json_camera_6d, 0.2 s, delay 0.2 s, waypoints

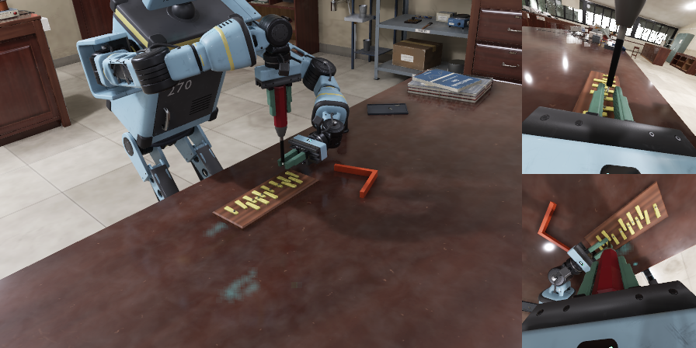R 51 -173 1308, 8 87 48, -92 25 -31, 33. L 69 -31 1401, -72 45 -53, -68 -30 67, 17. Base. Camera 731, -8 -87 -48
{"right": {"position": [0.051, -0.173, 1.308], "rotation": [0.394, 0.414, -0.821, -0.916, 0.253, -0.312], "gripper": 0.033}, "left": {"position": [0.069, -0.031, 1.401], "rotation": [-0.141, -0.841, -0.522, -0.684, -0.299, 0.665], "gripper": 0.017}, "base": [0.000, 0.000, 0.000]}

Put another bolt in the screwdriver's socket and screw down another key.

{"right": {"position": [0.050, -0.171, 1.309], "rotation": [0.385, 0.420, -0.822, -0.920, 0.248, -0.305], "gripper": 0.000}, "left": {"position": [0.075, -0.031, 1.406], "rotation": [-0.140, -0.839, -0.525, -0.685, -0.301, 0.663], "gripper": 0.035}, "base": [0.000, 0.000, 0.000]}
